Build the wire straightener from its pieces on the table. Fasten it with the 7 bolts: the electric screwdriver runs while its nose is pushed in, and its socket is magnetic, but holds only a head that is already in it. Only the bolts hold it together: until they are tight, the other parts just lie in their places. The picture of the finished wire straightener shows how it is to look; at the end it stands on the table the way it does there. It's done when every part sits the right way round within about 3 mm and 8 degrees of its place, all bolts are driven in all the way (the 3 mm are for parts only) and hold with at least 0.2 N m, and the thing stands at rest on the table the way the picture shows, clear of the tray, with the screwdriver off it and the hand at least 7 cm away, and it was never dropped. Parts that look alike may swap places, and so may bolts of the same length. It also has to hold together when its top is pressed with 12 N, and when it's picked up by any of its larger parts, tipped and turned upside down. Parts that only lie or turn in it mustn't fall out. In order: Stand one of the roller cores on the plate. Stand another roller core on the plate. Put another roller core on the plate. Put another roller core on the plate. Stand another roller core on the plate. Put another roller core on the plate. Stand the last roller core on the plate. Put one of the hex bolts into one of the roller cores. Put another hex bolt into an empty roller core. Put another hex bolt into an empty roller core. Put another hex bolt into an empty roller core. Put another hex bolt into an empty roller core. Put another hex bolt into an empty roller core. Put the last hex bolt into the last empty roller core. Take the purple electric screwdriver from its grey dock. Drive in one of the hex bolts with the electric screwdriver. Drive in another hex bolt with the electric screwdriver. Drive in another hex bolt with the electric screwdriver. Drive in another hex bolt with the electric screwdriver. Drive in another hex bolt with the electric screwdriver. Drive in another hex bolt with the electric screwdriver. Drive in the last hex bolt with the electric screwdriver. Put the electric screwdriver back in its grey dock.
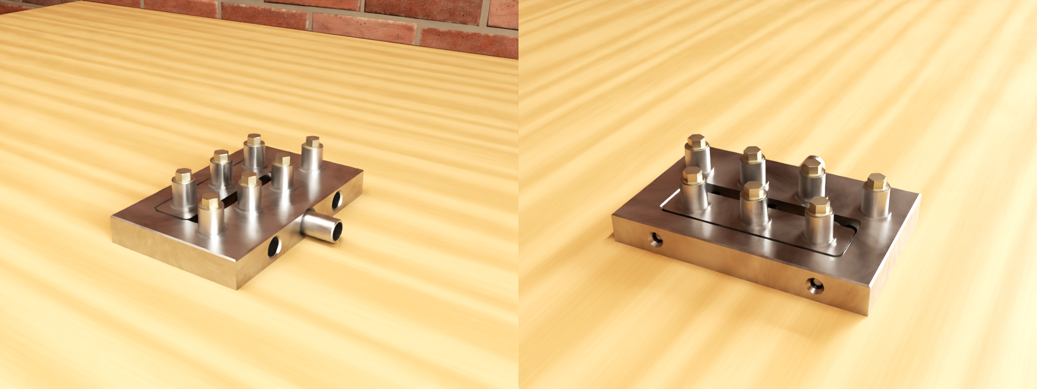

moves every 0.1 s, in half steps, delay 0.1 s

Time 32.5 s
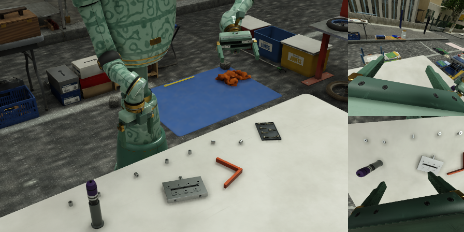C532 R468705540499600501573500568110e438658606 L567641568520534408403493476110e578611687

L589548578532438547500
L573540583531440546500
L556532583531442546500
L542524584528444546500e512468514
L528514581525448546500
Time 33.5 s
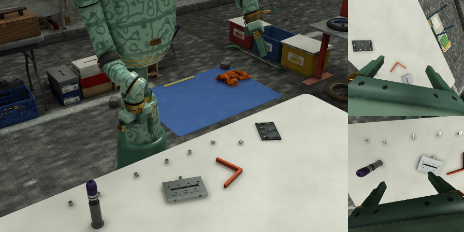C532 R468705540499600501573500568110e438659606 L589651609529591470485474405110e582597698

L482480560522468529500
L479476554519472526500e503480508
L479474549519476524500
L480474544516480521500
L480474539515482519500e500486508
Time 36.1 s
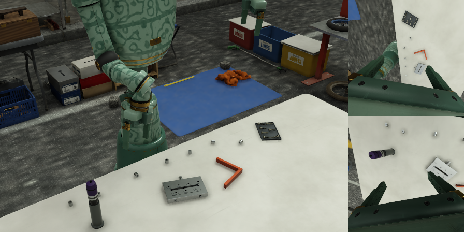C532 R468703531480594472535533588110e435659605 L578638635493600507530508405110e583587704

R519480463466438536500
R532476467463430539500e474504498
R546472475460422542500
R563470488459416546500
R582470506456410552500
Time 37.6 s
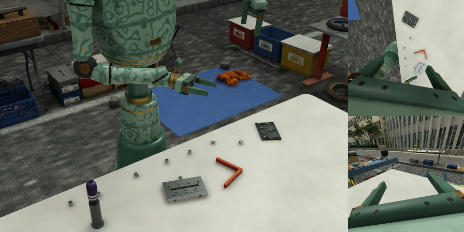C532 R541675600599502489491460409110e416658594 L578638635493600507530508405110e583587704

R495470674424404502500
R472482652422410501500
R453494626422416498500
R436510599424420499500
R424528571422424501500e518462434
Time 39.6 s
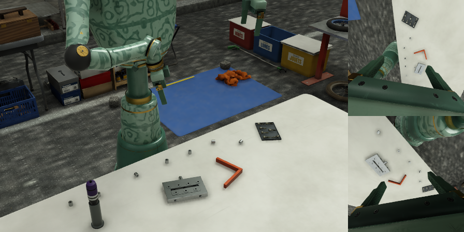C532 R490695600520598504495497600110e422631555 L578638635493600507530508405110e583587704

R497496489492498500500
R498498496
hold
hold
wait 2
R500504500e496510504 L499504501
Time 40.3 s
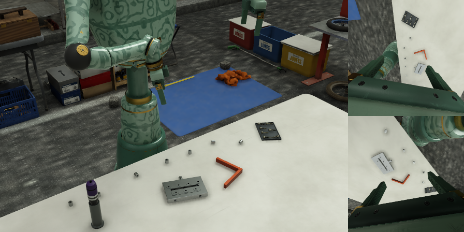C532 R490694599519598501494500600110e422630554 L578638635493600507530508405110e583587704

R500512500 L499512501
R499522501e496528504 L500520500e500524497
R499528501e497538503 L500528500
R500536500e499544501 L500536500
R501542499e499548501 L500542500
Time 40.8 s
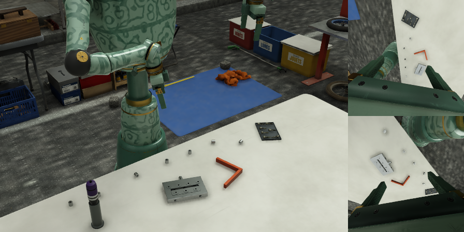C532 R490703599519598501494500600110e421638555 L578646635493600507530508405110e584594704

R499550501e499556501 L499550501e501548499
R499554501e499562501 L499554501e501552499
R500560500e499570499 L500560500e503560497
R500564500e501578496 L500564500e503566497
R500568500e503586491 L500568500e504568498
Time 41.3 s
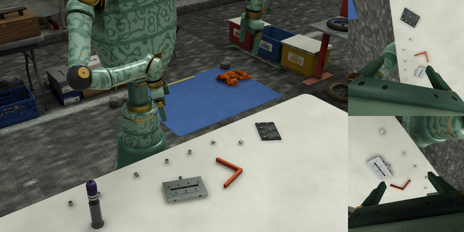C532 R490718599519598501494500600110e420654558 L578661635493600507530509405110e584610704

R497572500e504594487 L500572500e507572498
R497572500e505602480 L497574500e510574498
R500574500e509612473 L497574500e513576498
R500574500e512622467 L500574500500500500500e516576498
R497570500e512628461 L501572501e521576498
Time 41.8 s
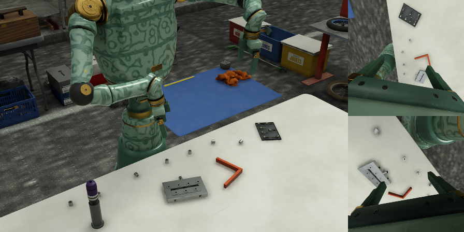C532 R491739599519598501494500600110e419671561 L578682635493600507530509405110e583630704

R497568500501500499500e513636454 L500570500e524574498
R497564500e516642449 L499566501e530572498
R499562499e517646444 L499562501e532568498
R499556499e518648440 L499554501e535564498
R497548500e519648436 L500548500e538560498
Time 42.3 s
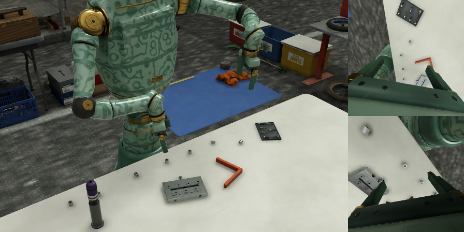C532 R491758599518598501494500600110e418687564 L578701635493600507530509405110e583648704

R497542500e519646433 L500544500e541554497
R499536499e518642434 L499536501e541546497
R497528497e518634434 L499528501e541538497
R496518499e518622437 L499520501e538530498
R499510499e518608443 L499510501e535520498
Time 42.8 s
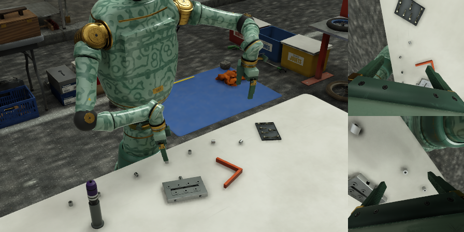C532 R490766599518598501494500600110e418700563 L578710635493600507530509405110e585658704

R499504499e518592449 Le531510499
Re516576454 Le525504499
Re514560461 Le520504497
Re513544471 Le514502497
Re511530480
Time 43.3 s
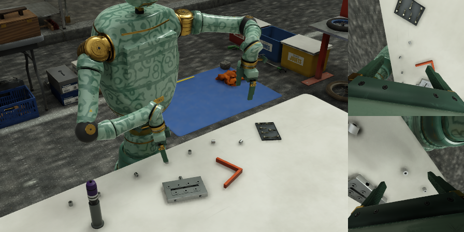C532 R490766599519598502494499600110e419710558 L578710635494600507530508405110e588659704

Le504500498
hold
hold
hold
hold
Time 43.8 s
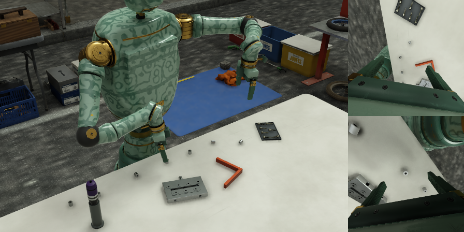C532 R490766599519598502494499600110e420711556 L578710635493600507530508405110e588659703

hold
hold
hold
hold
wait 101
R499500501500500497460
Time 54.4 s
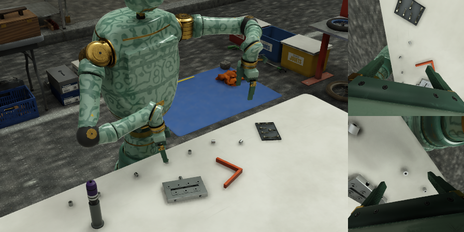C532 R490766599519598502494499600110e420711556 L578710635493600507530509405110e588659703

R499500501500500492460
R500502500501500484460
R501508499502500469462
R503512500503500453500
R503518500504500443500
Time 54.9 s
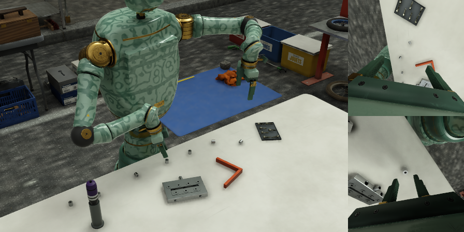C532 R491768599541591503494499600032e408711558 L578710635493600507530509405110e588659703

R503524500503500442500
R501532501502498455500
R497538503501498473500
R499530501501500487500
R499516501
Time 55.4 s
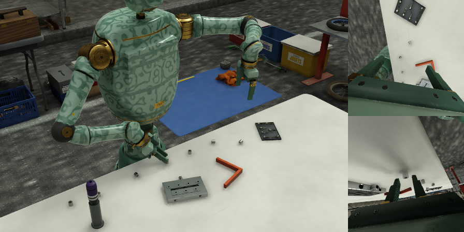C532 R491776599569572505493500600032e394711564 L578710635493600507530509405110e588659703

R499506501
R500502500500500500468
hold
hold
R499500501
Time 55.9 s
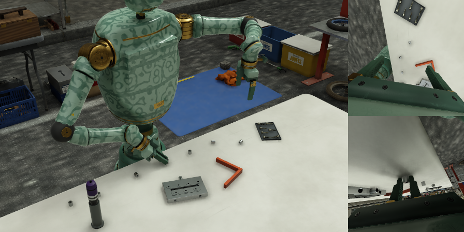C532 R491778599570572505494500600015e394711565 L578710635493600507530509405110e588659703

R499498501
R499494501
R501488499500500506500
R504486498498502526500
R504488498497502547500e570504467
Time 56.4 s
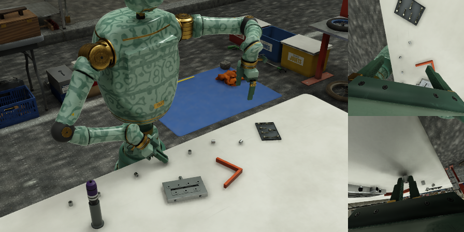C532 R492776599564577504495500600015e397711563 L578710635493600507530509405110e588659703

R503492500497500558500
R501496501496498562500
R499498501496498562500
R499498501495498564500
R500498500496500565500e625498505
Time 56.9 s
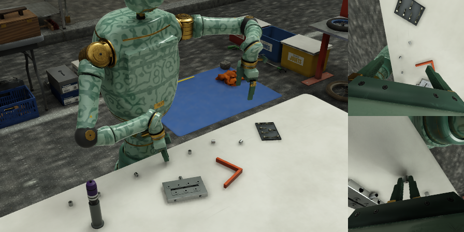C532 R492775599506600501494500600015e424715559 L578710635493600507530509405110e589659703

R501498501496500562500
R501500501496500562500
R500500500495500564500
R501498499495500564500
R501500499495500561500
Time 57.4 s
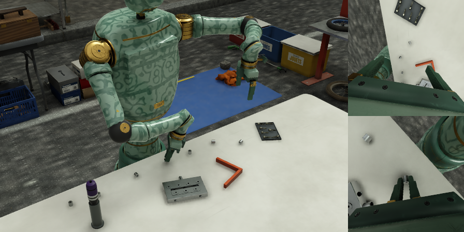C532 R492775599448586497494500600015e456709565 L578710635493600507530509405110e588659703

R500506500496500554500
R501510501497500541500
R501508501499500521500
R500506500
hold
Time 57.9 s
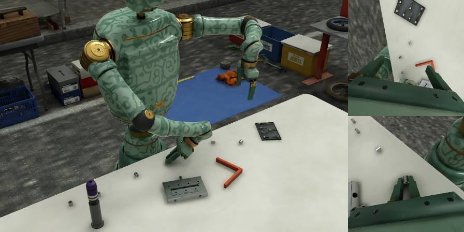C532 R492778599428570496494500600015e471707576 L578710635493600507530509405110e588659703

R500502500499500499517
hold
R500500500500500500500
hold
R499498501
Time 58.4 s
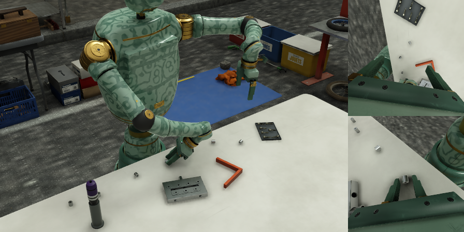C532 R492778599429570495494500600032e471707576 L578710635493600507530509405110e588659703

R499496501500500497500
R499494499501500490500
R499494499501500476500
R497496500502500463500
R497498500503500453500
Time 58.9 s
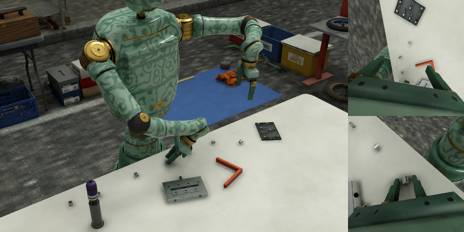C532 R492777599446584496494501600032e463708569 L578710635493600507530509405110e589659703

R500498500504500446500e406528460
R499500501506500445500
R497500500504500446500
R497500500503500445500
R500502500504500443500
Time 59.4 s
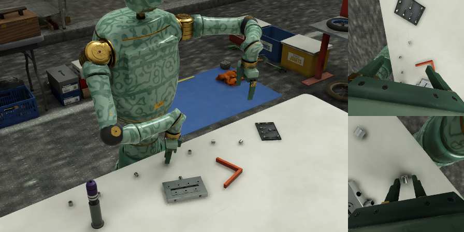C532 R492776599490600499494500600032e436714561 L578710635493600507530509405110e588659703

R500502500504500443500
R499500501503500445500
R499500501503500445500
R500502500504500443500
R499504501506500445500
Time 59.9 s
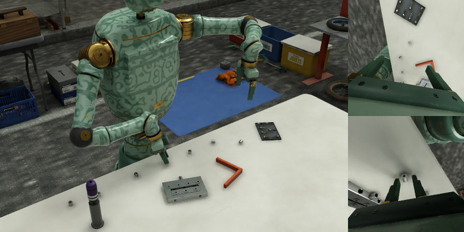C532 R492776599547588503494500600032e407713560 L578710635493600507530509405110e589659703

R497506503504500452500
R494508503502498469500
R496508502
R500506500500500497500
R500504500500502497468
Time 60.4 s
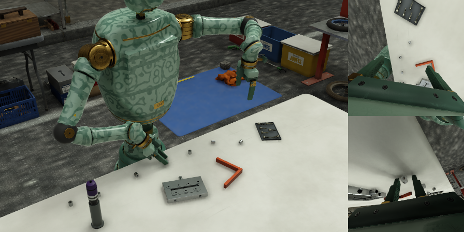C532 R491778599563578504493500600029e397712563 L578710635493600507530509405110e589659703

hold
R499500501500500500500
hold
R500500500
hold
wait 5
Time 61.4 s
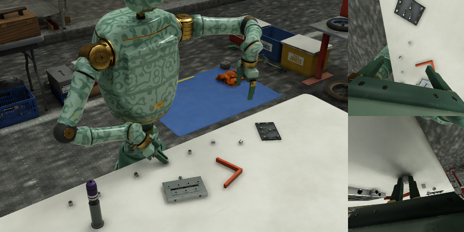C532 R491778600563577504494500600015e396712564 L578710635493600507530509405110e588659703

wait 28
R500498500
R500492500
R500476497
R501456493e501482479
R502446480490494502500
R503450459469482504500
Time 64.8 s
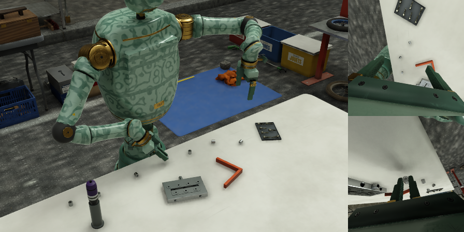C532 R492768596563578502490506599015e396708559 L578710635493600507530509405110e589659703

R501462446453472506500
R504476446444466510500
R504484449438462513500
R504490452437460517500
R503492453438460522500
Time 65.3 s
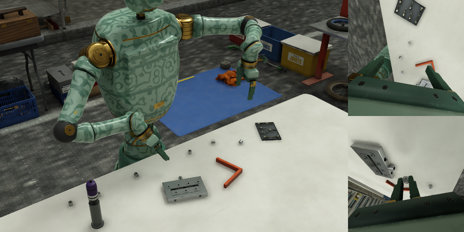C532 R493763582556580478454552572015e402704553 L578710635493600507530509405110e589659703

R503494459438460524500
R505496460441462527500e542498487
R505498460443462531500
R505498460443462534500
R503498462446464537500
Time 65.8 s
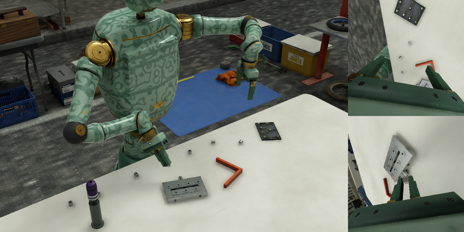C532 R494762570546576454420558514015e413703550 L578710635493600507530509405110e588659703

R503500462447464541500
R503504459449464545500e548496493
R503506456453466547500
R503508453455468548500
R503516456462474544500
